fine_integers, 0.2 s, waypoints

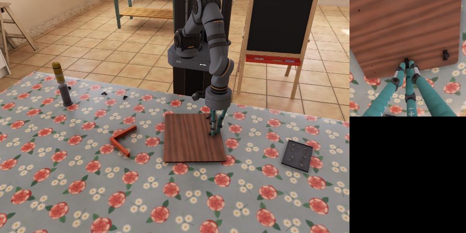R 519 247 31, 2 0 -100, -67 -75 -1, 14. Base. Camera 1396 363 766, -76 -25 -60, -31 95 -1
51936,24724,3098,-29315,11183,-245,1436,0,0,0

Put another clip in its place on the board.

51936,24724,2898,-29317,11186,-248,1067,0,4,0
